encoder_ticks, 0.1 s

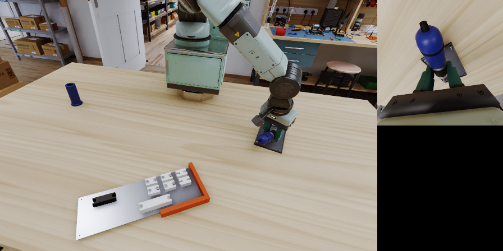R joints -8 72 50 98 -54 42 -67, 320 334 815, -23 14 -96, -55 -83 1, 32. Camera 897 161 1247, -77 -16 -61, -23 97 3
1959,2863,2619,3164,1436,2527,1284,32

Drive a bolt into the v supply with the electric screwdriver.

1950,2859,2612,3169,1431,2516,1304,0
